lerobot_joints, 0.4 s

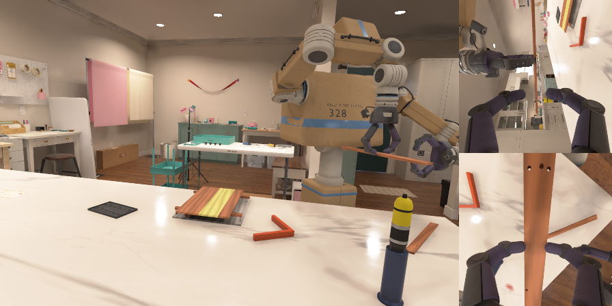R joints 116 10 -105 93 -79 24 82, 392 -120 256, -1 0 -100, 0 100 0, 29, tips 0 -23 130, 0 22 131. L joints 52 24 -62 78 -32 35 44, 434 -38 260, -1 -100 0, 0 0 -100, 30, tips 0 24 130, 0 -23 131. Torso joints 512. Base. Camera 1064 -800 378, -95 28 -16, 28 96 4
{"right_j1.pos": 115.9, "right_j2.pos": 9.9, "right_j3.pos": -104.7, "right_j4.pos": 92.5, "right_j5.pos": -78.6, "right_j6.pos": 24.4, "right_j7.pos": 81.8, "right_grip.pos": 23, "right_thumb_x.pos": 0.0, "right_thumb_y.pos": -23.2, "right_thumb_z.pos": 129.8, "right_index_x.pos": 0.0, "right_index_y.pos": 21.9, "right_index_z.pos": 130.5, "left_j1.pos": 52.1, "left_j2.pos": 24.3, "left_j3.pos": -61.7, "left_j4.pos": 78.1, "left_j5.pos": -32.0, "left_j6.pos": 35.1, "left_j7.pos": 43.7, "left_grip.pos": 24, "left_thumb_x.pos": 0.0, "left_thumb_y.pos": 23.8, "left_thumb_z.pos": 130.1, "left_index_x.pos": 0.0, "left_index_y.pos": -22.9, "left_index_z.pos": 130.7, "t1.pos": 512.4, "forward.pos": 0.0, "left.pos": 0.0, "turn_left.pos": 0.0}

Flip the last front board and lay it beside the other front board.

{"right_j1.pos": 115.9, "right_j2.pos": 9.9, "right_j3.pos": -104.7, "right_j4.pos": 92.6, "right_j5.pos": -78.6, "right_j6.pos": 24.4, "right_j7.pos": 81.9, "right_grip.pos": 11, "right_thumb_x.pos": 0.0, "right_thumb_y.pos": -10.3, "right_thumb_z.pos": 123.1, "right_index_x.pos": 0.0, "right_index_y.pos": 1.8, "right_index_z.pos": 120.0, "left_j1.pos": 52.5, "left_j2.pos": 19.2, "left_j3.pos": -62.4, "left_j4.pos": 76.0, "left_j5.pos": -30.9, "left_j6.pos": 31.4, "left_j7.pos": 43.4, "left_grip.pos": 24, "left_thumb_x.pos": 0.0, "left_thumb_y.pos": 23.7, "left_thumb_z.pos": 130.1, "left_index_x.pos": 0.0, "left_index_y.pos": -23.1, "left_index_z.pos": 130.8, "t1.pos": 512.4, "forward.pos": 0.0, "left.pos": 0.0, "turn_left.pos": 0.0}
